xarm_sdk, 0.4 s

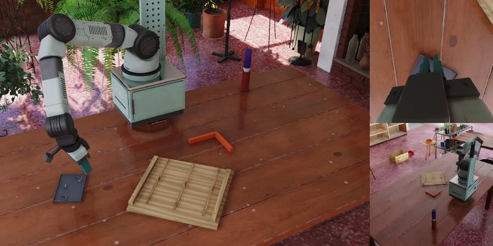R 277 -377 64, -7 32 -95, 98 21 0, 13. Camera 1553 -698 1068, -73 42 -54, 48 88 2
arm.set_servo_cartesian([277.5, -376.6, 64.3, -179.9, -19.0, 101.9])
arm.set_gripper_position(117)

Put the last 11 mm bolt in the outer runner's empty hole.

arm.set_servo_cartesian([241.0, -402.3, 55.4, -180.0, -27.0, 111.5])
